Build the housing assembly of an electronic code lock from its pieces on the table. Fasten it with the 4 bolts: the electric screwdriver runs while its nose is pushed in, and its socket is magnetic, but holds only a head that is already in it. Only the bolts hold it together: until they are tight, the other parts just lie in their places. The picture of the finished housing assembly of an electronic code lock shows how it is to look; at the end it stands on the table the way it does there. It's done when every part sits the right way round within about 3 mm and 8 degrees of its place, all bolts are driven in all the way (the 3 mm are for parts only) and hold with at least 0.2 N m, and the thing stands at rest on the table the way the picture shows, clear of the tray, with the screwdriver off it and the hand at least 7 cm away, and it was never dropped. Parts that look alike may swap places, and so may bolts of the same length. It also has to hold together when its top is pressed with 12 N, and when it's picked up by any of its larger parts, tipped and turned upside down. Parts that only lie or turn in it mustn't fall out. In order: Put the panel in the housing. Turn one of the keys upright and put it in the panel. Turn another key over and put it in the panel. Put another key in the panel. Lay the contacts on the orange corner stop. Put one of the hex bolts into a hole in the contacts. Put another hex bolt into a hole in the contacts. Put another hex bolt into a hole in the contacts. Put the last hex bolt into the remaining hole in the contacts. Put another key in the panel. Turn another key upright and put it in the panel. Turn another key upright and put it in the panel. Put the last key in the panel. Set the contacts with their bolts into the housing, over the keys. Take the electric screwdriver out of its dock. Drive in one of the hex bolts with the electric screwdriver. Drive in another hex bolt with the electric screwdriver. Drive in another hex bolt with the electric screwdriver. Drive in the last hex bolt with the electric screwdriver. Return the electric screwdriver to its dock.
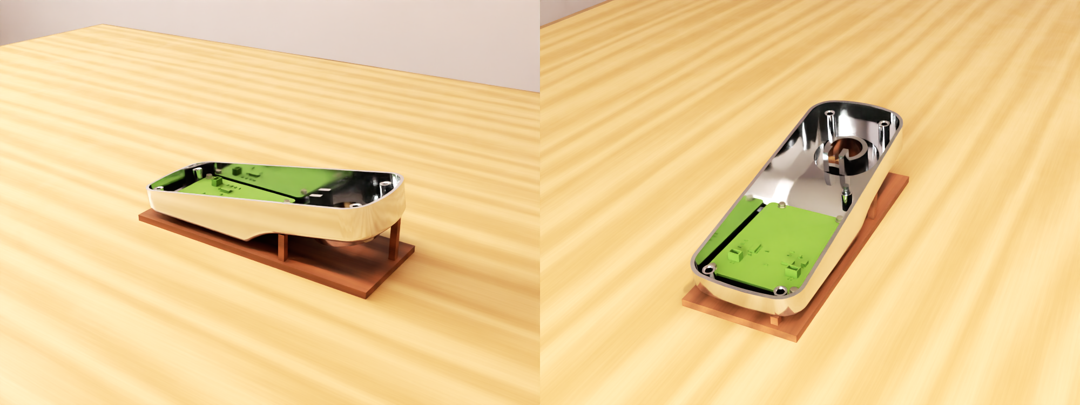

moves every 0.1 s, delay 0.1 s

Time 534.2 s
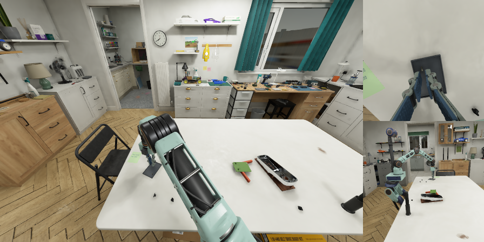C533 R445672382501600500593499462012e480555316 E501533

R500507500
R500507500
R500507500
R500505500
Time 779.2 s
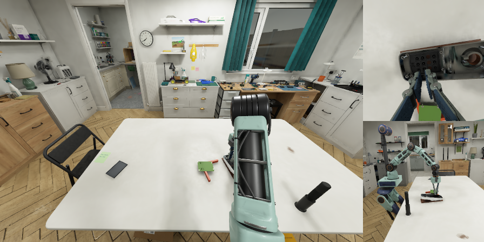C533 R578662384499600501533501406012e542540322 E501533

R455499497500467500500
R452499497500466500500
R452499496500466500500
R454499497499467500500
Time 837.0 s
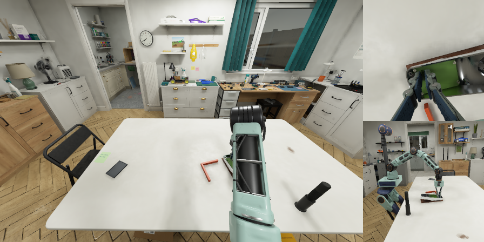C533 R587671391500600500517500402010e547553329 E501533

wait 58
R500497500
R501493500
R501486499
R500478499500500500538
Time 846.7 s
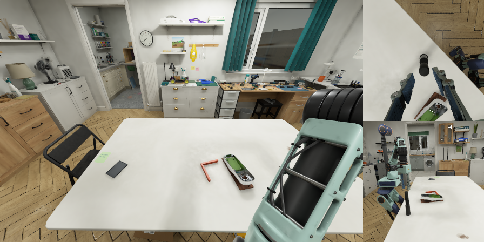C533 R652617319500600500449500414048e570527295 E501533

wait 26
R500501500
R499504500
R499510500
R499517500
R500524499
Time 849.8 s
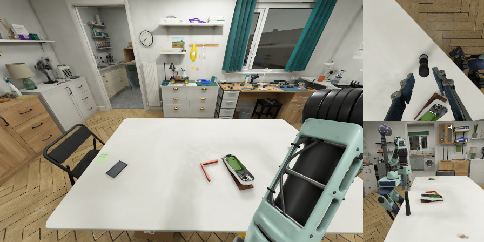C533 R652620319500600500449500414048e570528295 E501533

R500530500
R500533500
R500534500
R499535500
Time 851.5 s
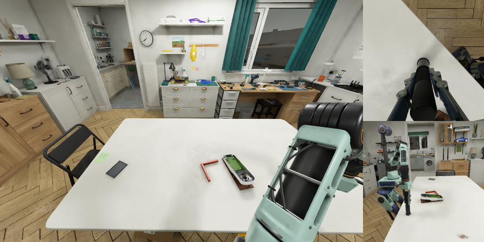C533 R651650319499600500449499414030e577537301 E501533

hold
hold
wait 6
R500498501
R500493500
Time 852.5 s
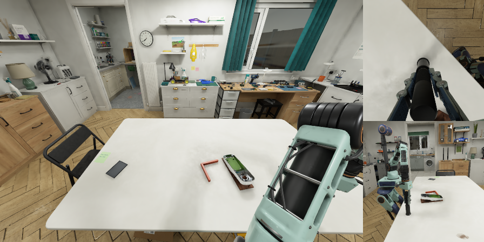C533 R651650319499600499449499414030e577537301 E501533

R501485500
R501474500
R500467500
R499462500
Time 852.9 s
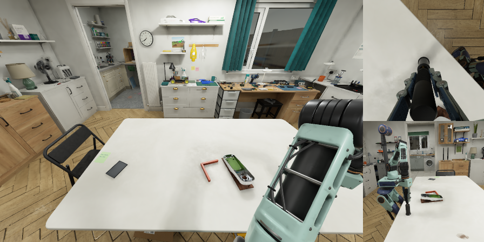C533 R651643319500600500449500414030e576535300 E501533

R500462499
R500465500
R500472501
R500479501
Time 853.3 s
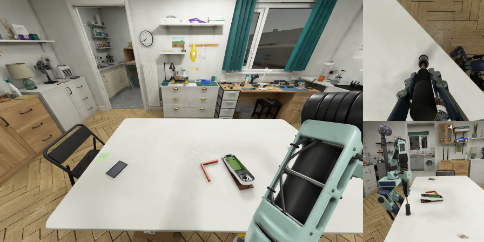C533 R651627319500600500449500414030e572530297 E501533

R500487500
hold
hold
hold
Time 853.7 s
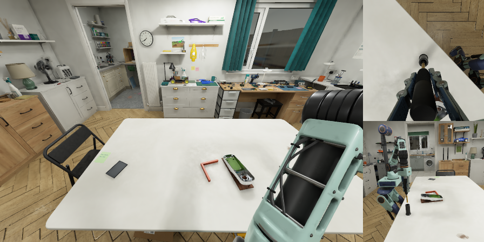C533 R651623319499600500449499414030e571528296 E501533

hold
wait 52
R497499501500501500500
R494498504500502500500
R485499512500505500500
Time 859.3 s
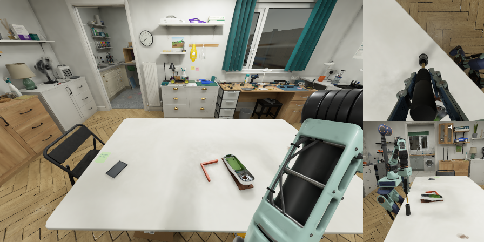C533 R650623320499600500448499415030e570528296 E501533

R477501519500508500500
R470502525500510500500
R467502527500510500500
R464503528500511501500
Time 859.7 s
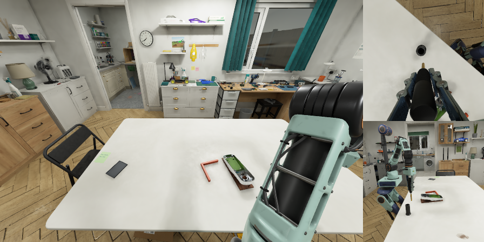C533 R640624329500600500438500422030e564526298 E501533

R464503527500511501500
R463503528500512500500
R462504529500512500500
R462505530500512501500
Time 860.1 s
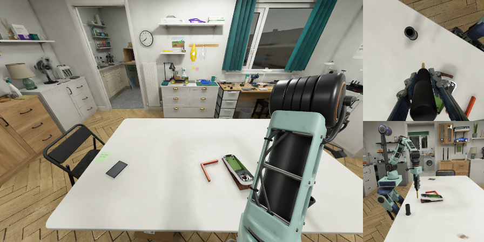C533 R624626341500600500425499434030e554524301 E501533

R465504528500511501500
R467503527501511501500
R466503528501511500500
R464504530500512500500
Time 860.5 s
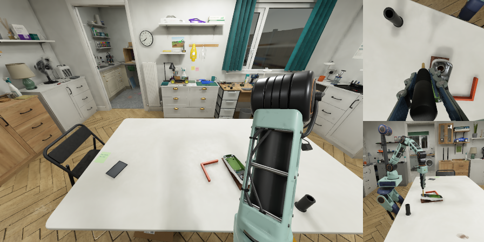C533 R609628353499600500415499448030e546524304 E501533

R462504532500512500500
R463504530501511501500e478507511
R464505528501511501500
R469508523500510500500
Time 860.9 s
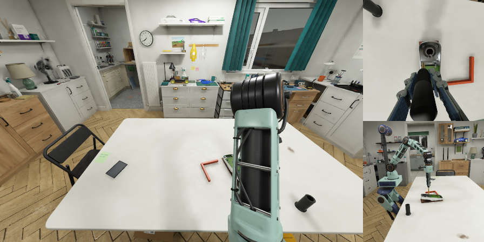C533 R594630367499600501407499463030e537526309 E501533

R475511519500508500500
R484515512501505501500
R492518506
R496515502500501500500
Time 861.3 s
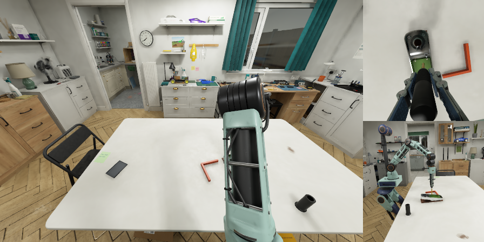C533 R584636374499600501404499473030e531529313 E501533

R499509500
R499503499
hold
R500499500
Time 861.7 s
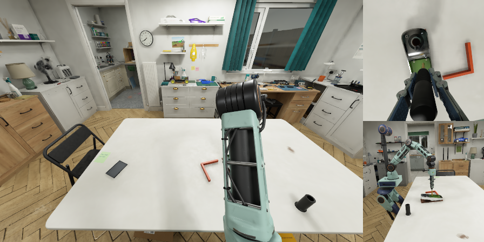C533 R584639374499600500404499474030e531531315 E501533

hold
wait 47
R499500499
R496504496
R492511492
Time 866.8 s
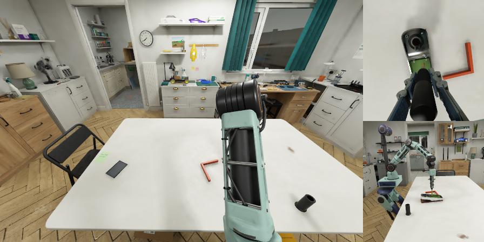C533 R584640374499600500404499474030e531531315 E501533

R491513491
R494508494
hold
hold
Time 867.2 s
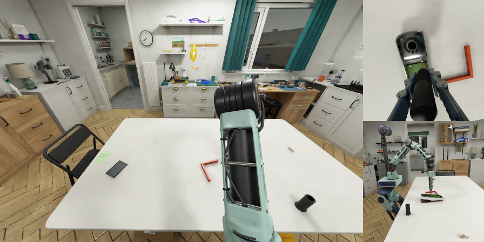C533 R581644371499600501404499474030e529530314 E501533

R500499500
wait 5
R500500500
R500501500
R500502500
hold
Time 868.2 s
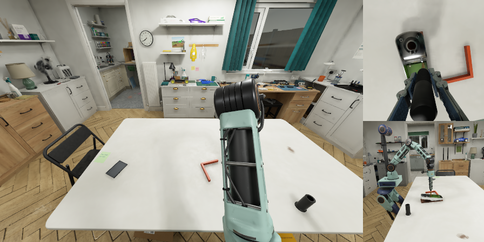C533 R580645371499600500404499473030e529530314 E501533

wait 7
R500502500
R500504500
R500506500
hold
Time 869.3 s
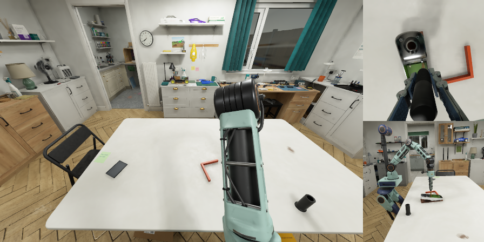C533 R581645371499600501404499473030e529531315 E501533

hold
R499504500
R499504500
hold
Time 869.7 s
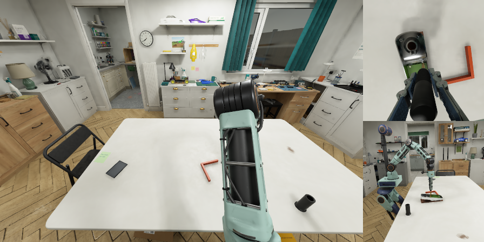C533 R581645371499600501404499473030e529531315 E501533

hold
hold
hold
hold
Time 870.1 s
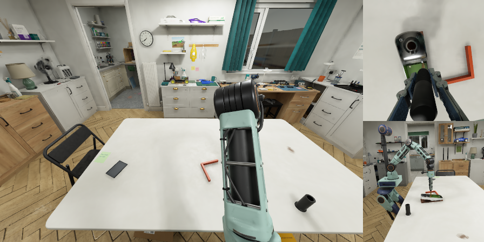C533 R581646371499600501404499474030e529531315 E501533

R500503500
R500504500
R500505500
hold
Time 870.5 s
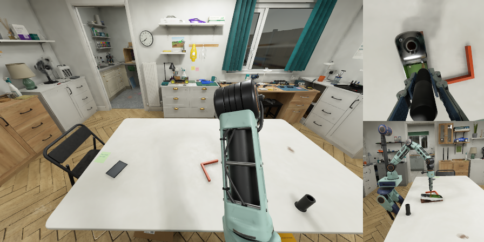C533 R581646371499600501404499473030e529531315 E501533

hold
hold
hold
hold
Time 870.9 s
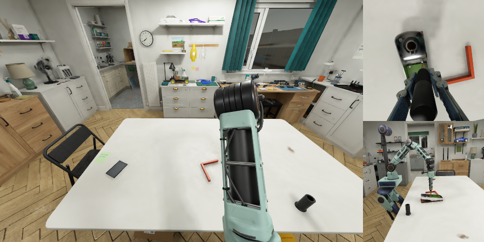C533 R581646371499600500404499473030e529531315 E501533

R500503500
hold
hold
hold
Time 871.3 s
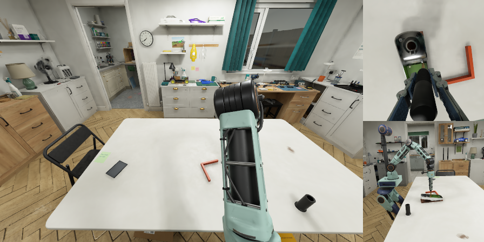C533 R581646371499600500404499473030e529531315 E501533

hold
hold
hold
R500504500
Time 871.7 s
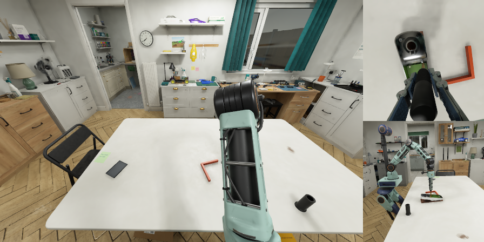C533 R581646371499600500404499473030e529531315 E501533

hold
hold
R500504500
hold
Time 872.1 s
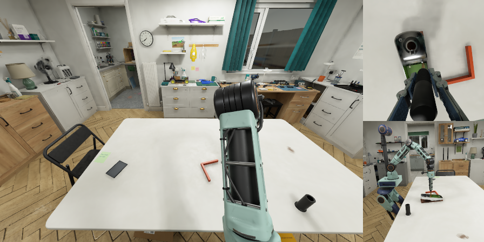C533 R581646371499600500404499473030e529531316 E501533

hold
hold
R500504500
hold
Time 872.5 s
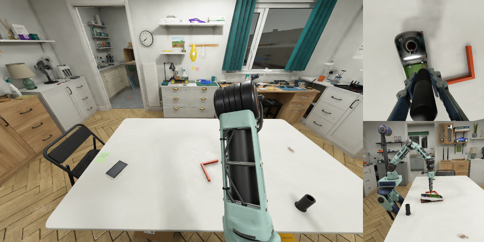C533 R581647371499600500404499473030e529531316 E501533

R500504500
R500504500
R500505500
hold
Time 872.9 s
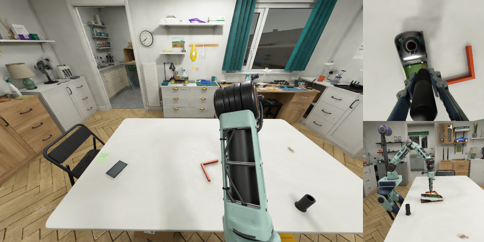C533 R581647371499600500404499473030e529532316 E501533

hold
R501504500
hold
hold
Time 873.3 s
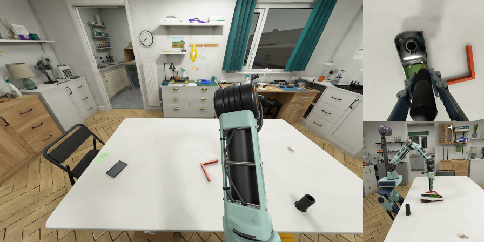C533 R581647371499600500404499473030e530532316 E501533

hold
hold
hold
hold
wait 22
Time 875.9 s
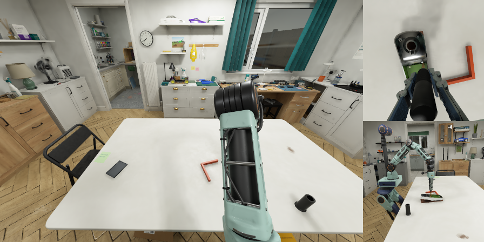C533 R581647371499600500404499473030e530532316 E501533

hold
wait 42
R500503500
R500501500
R500498500
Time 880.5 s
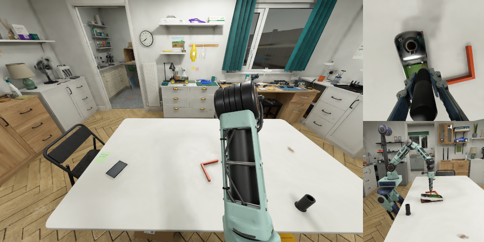C533 R581647371499600500404499473030e530532316 E501533

R500494500
R500492500
R500490500
R501492501
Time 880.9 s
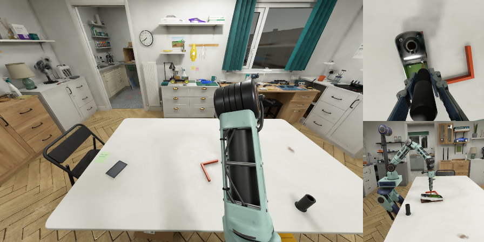C533 R580645371499600500404499473030e529531314 E501533

R501494503
R502494507
R504494514
R508494524
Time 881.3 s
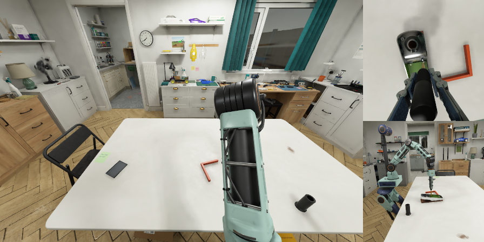C533 R581642372499600500404499473030e529530315 E501533

R511495534
R512497538
R511498536
R508497529
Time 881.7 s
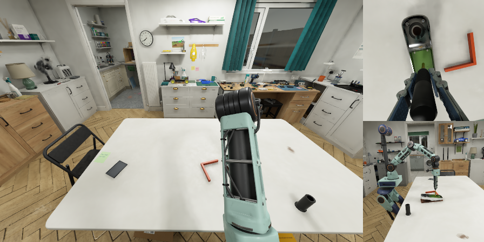C533 R585640385499600499404499474030e533539322 E501533

R505497519
R503498511
hold
hold
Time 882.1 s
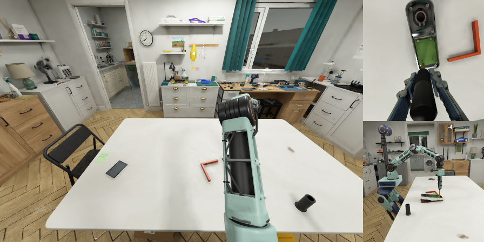C533 R588640395499600500404499473030e537546327 E501533

R500499500
hold
hold
hold
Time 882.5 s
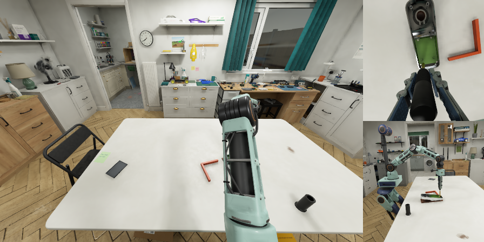C533 R588640395499600500404499473030e537546327 E501533

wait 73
R503503502
R507510505
R508512506
R504507504
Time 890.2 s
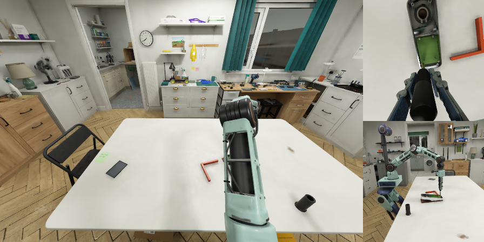C533 R590643396499600500404499474030e539548328 E501533

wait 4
R500499500
hold
hold
hold
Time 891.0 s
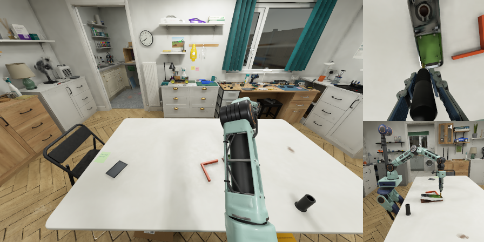C533 R590644397499600500404499474030e540550329 E501533

R500502500
R500507500
R500508500
hold
hold
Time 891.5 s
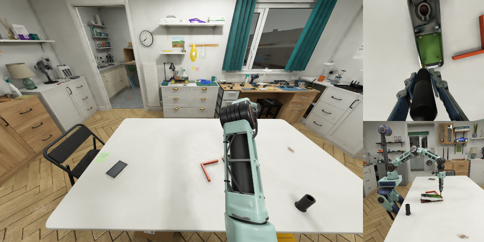C533 R591645397499600501404499473030e540550330 E501533

hold
hold
hold
R500503500
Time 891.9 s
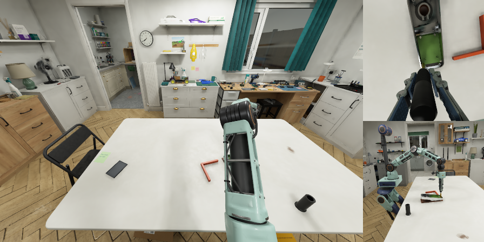C533 R591646397499600500404499474030e540551330 E501533

hold
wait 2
R500504500
hold
R500504500
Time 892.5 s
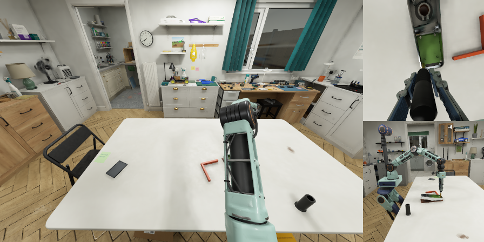C533 R591646397499600500404499473030e540551330 E501533

R500504500
R500505500
hold
R500505500
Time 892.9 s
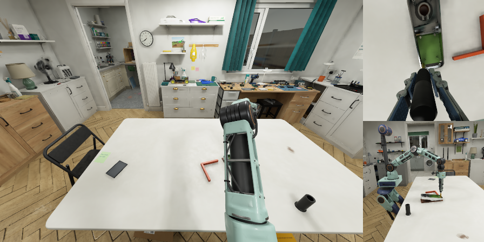C533 R591646397499600500404499473030e540551330 E501533

R500505500
R500505500
R500505500
R500506500
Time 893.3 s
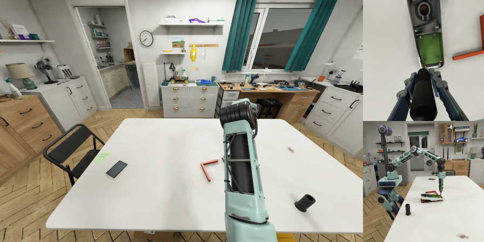C533 R591646397499600500404499473030e540551330 E501533

hold
hold
hold
hold
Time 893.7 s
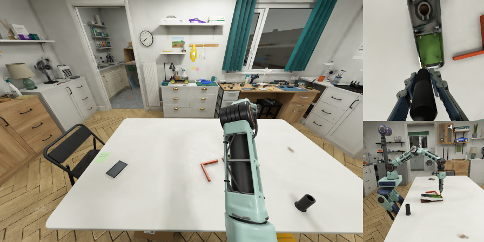C533 R591646397499600500404499473030e540551330 E501533

hold
hold
hold
hold
